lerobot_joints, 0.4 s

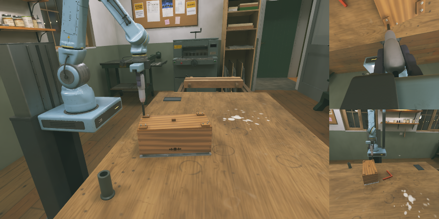R joints -6 10 -3 134 -10 42 -10, 390 14 306, 0 0 -100, 0 -100 0, 34. Torso joints 592. Base. Camera 664 -782 479, -20 91 -35, 98 20 -5
{"j1.pos": -5.6, "j2.pos": 10.0, "j3.pos": -3.5, "j4.pos": 133.8, "j5.pos": -9.9, "j6.pos": 41.9, "j7.pos": -9.5, "grip.pos": 47, "t1.pos": 591.6, "forward.pos": 0.0, "left.pos": 0.0, "turn_left.pos": 0.0}

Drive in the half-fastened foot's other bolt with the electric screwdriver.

{"j1.pos": -5.6, "j2.pos": 10.4, "j3.pos": -3.5, "j4.pos": 133.9, "j5.pos": -9.8, "j6.pos": 41.4, "j7.pos": -9.3, "grip.pos": 0, "t1.pos": 591.3, "forward.pos": 0.0, "left.pos": 0.0, "turn_left.pos": 0.0}
